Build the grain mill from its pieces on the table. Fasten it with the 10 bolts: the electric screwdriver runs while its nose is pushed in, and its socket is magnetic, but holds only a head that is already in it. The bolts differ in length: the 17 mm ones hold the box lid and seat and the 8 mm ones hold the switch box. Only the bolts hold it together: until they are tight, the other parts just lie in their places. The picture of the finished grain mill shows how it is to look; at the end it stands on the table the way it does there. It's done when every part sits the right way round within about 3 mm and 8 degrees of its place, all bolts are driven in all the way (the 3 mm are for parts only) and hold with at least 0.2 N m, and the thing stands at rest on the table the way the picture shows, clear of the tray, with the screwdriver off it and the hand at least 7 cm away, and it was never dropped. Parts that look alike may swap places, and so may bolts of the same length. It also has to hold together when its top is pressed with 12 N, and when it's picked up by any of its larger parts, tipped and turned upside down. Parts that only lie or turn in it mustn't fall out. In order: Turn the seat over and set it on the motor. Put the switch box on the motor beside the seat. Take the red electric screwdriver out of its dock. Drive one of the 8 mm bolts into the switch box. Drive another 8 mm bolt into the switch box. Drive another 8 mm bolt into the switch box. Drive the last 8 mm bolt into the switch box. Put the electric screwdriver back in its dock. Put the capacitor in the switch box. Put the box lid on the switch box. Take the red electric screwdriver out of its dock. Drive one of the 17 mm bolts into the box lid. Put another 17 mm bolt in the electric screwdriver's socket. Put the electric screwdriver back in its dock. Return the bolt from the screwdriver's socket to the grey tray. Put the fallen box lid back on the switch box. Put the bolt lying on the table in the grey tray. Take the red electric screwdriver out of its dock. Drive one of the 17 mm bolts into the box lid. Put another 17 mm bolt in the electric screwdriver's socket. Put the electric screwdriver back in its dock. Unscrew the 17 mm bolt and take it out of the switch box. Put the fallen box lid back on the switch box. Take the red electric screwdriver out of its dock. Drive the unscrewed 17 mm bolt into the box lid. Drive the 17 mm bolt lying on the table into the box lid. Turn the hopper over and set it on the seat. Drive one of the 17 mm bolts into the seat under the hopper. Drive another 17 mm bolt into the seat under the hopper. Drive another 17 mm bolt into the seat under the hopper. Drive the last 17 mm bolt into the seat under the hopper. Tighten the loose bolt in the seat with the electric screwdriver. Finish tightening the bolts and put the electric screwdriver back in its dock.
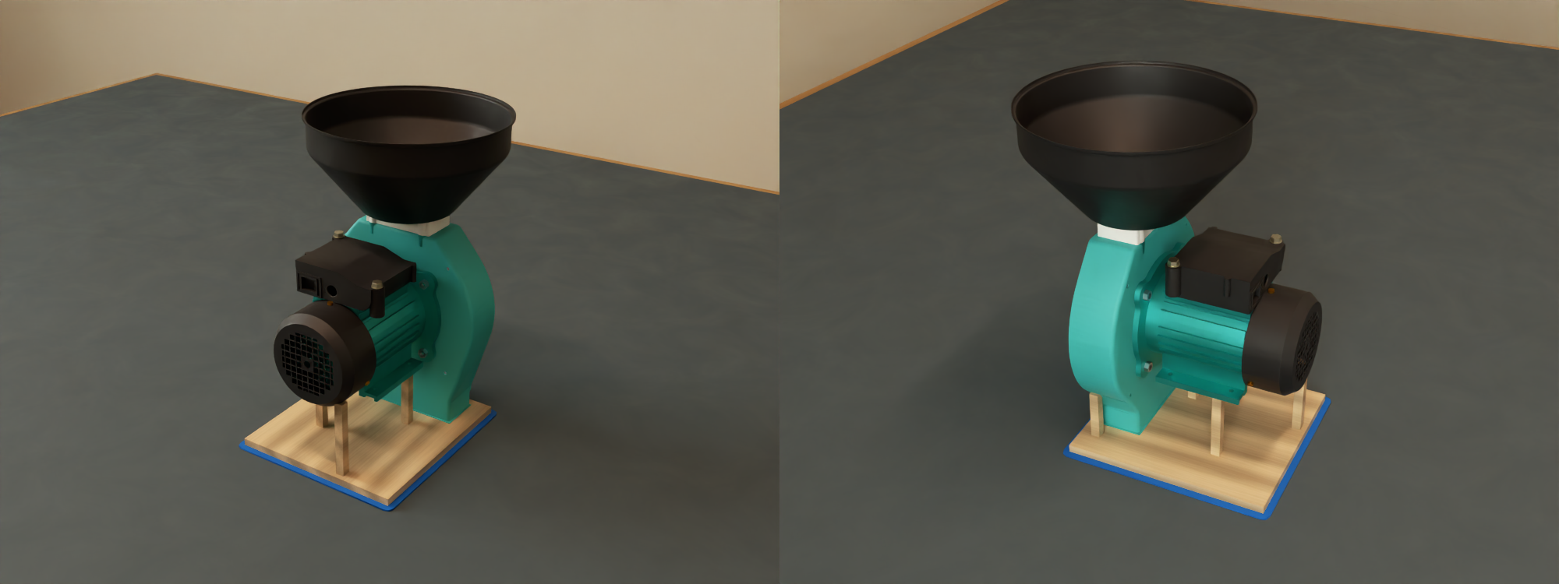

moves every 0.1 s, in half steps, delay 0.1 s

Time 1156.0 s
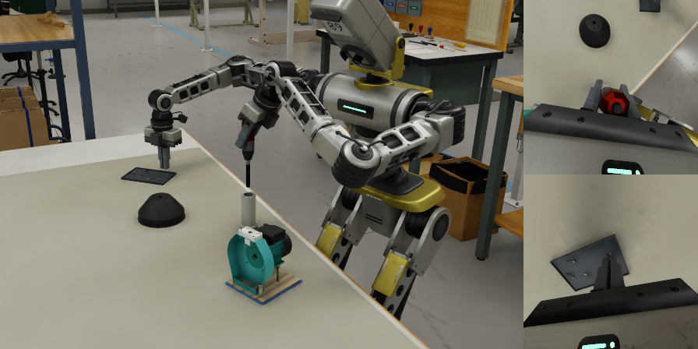C522 R424673684500600500589500454002e483603721 L489624602459588525553500585030e551613541

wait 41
R502498496500502500500 L500496496500498500500
R506496485496506498500 L496492486500492498500
R512494468491514495500 L493486471500484498500
R522488447489524489500 L487476455500476496500
R530484428484532484500 L479466440500468496500e507464489
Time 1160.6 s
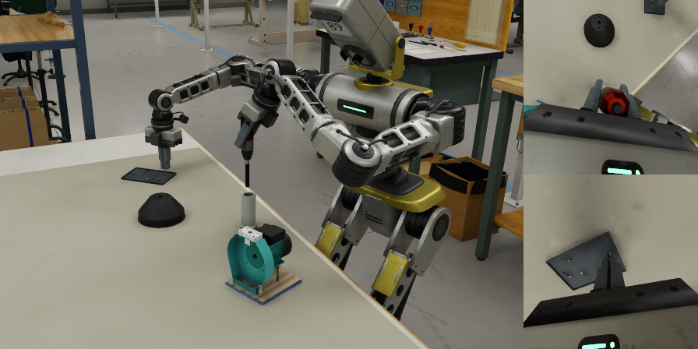C522 R425672680502600497586497449002e483603721 L488622599458588523547500588030e551611540

R535480417482536482500e488508487 L475460426498460496500
R536480411482538480500 L475458420498456496500e505458491
R535478407481540476500e486518484 L475456422498454496500
R535476407481540474500 L475452422498454500500
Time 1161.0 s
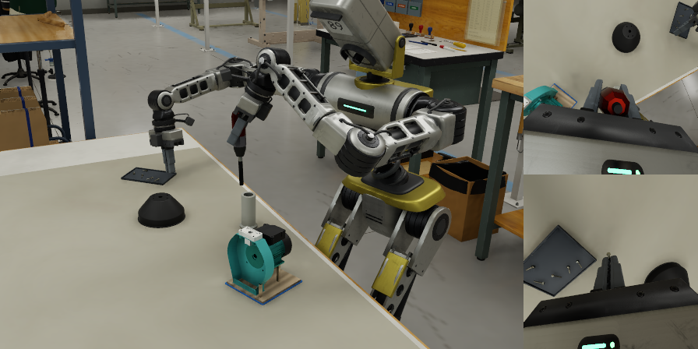C522 R433668662512598483568479430002e480604718 L483615584457590509520499598030e552604538

R536478409483540474500 L477456422498456502500
R535476407485538472500 L476454418498456502500
R537478407486536469500 L478456420498454504500
R535476407488536467500e481508474 L477462426498458504500
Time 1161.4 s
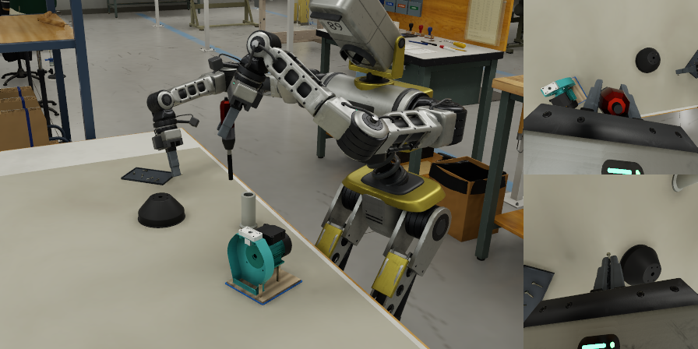C522 R441662639525589463534456417002e475609712 L476603564456589491481500598030e553593539

R535476407488536467500 L480472434497464506500
R536476409488534465500 L484486448497472506500
R538476411490532463500 L490500465498480504500
R536474411492532463500 L494508483500490502500
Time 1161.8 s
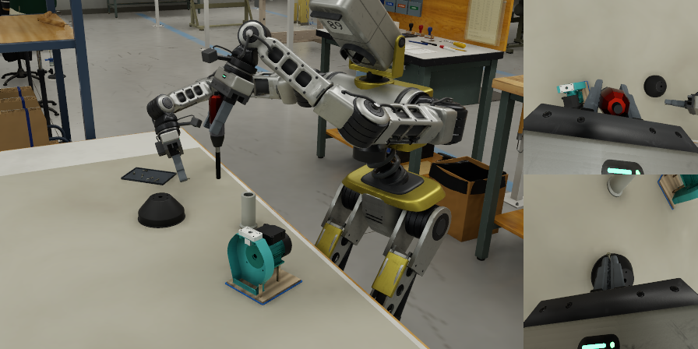C522 R449657618535578448497445417002e471611705 L472599550457588479456500590030e553589539

R536474411492530463500e482510466 L497512494
R536474411493528461500 L500510500e504502496
R534472411493528459500
R536472409493526457500
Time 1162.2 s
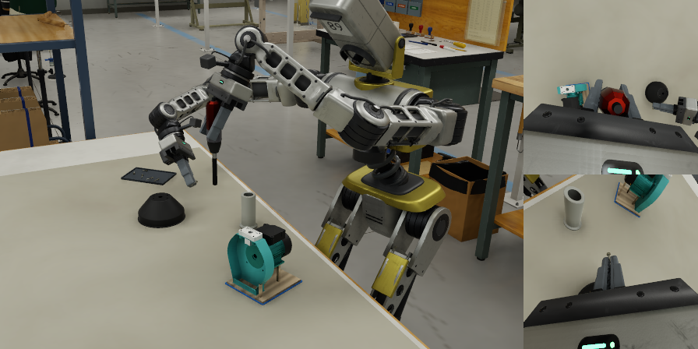C522 R457651598543563435463447424002e467614696 L472601549457587478454500589030e553590539

R536474409495522456500
R534474411497520456500
R534474413497520454500
R536474413497518454500
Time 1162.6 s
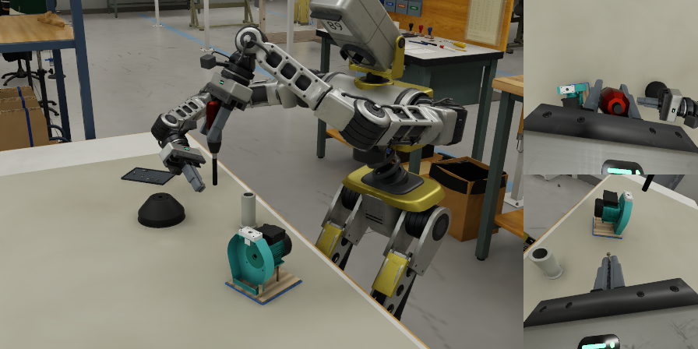C522 R465645578549544425434463434002e464620685 L472601549457587478454500589030e553590539

R534474411497516454500
R532474416497514454500
R530476426497510458500
R523482441498508468500e509536453
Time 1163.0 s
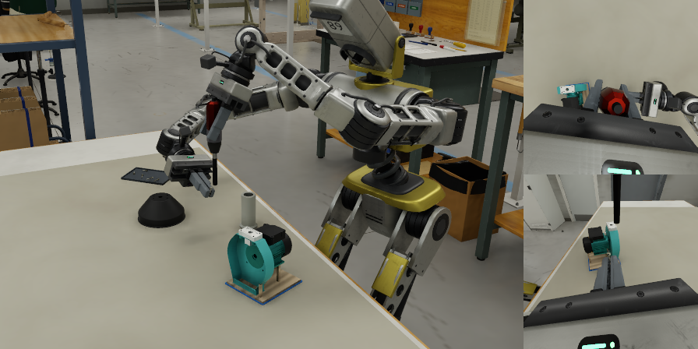C522 R473640559553524419419488443002e464626671 L472601549457587478454500589030e553590539

R513488460499506478500
R508494479500502486500
hold
hold
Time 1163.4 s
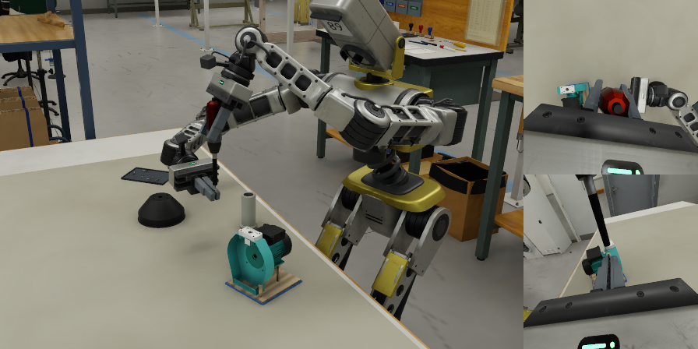C522 R476637551554516417416501446002e465630666 L472601549457587478454500589030e553590539

hold
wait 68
L500500500
L500508500
L502514502
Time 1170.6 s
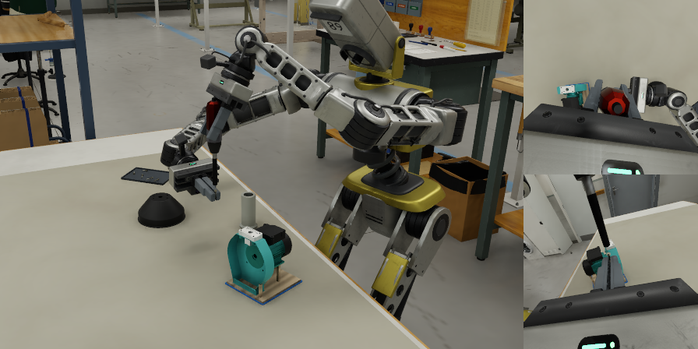C522 R476637551554516417416501446002e465630666 L472601549457587478454500589030e553591539

L502516502
R500498500 L502516502
R500498500498500500500 L500514500
R502496498494500497509e508518497 L500512500
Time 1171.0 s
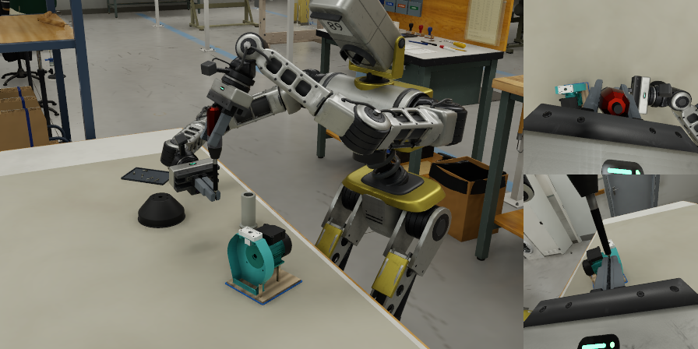C522 R476638551554516417416501446002e465630666 L472605549457587478454500589030e554593538

R504496496487500491500e518542496
R502496498480500488500 L500508500
R502494498478500486500e527556493 L498510502
R502492498480502488500 L498512500
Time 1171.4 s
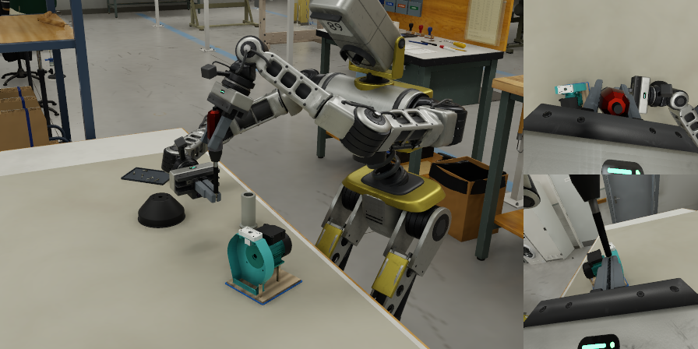C522 R476638550554507416416500446003e468637665 L472606549457587477454500589030e554594537

L498510502
R500494500 L498508502
R500494500498498498500 L500506502
L500502500
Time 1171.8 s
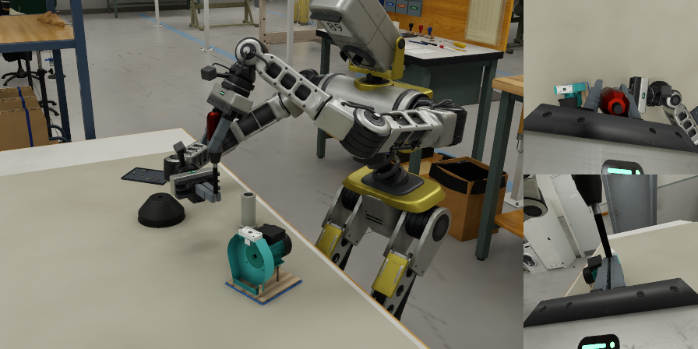C522 R476638550554498416416500446003e471643665 L472607549457587477454500589030e554595537

L500496500
L500494500
hold
hold
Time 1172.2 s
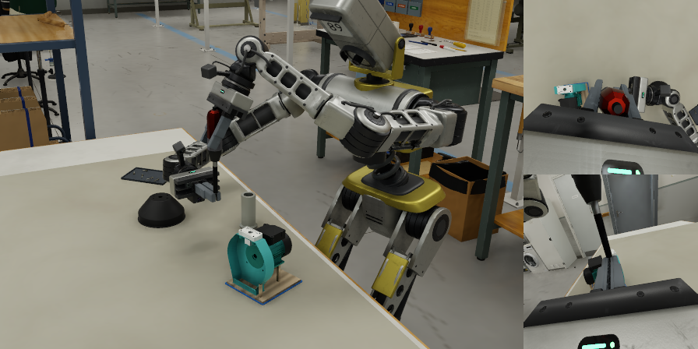C522 R476637550554497416416500446002e471643664 L472606549457587478454500589030e554594538

hold
hold
hold
L500500500
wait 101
R502500500500500500515
R502500500500500500507
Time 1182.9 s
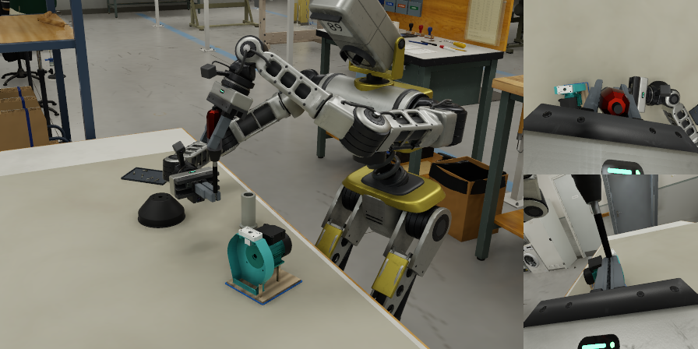C522 R476637550554497416416500446003e471643664 L472606549457587478454500589030e554594538

R500500500500500500497
hold
R500500500500500500497
R500500500500500500497
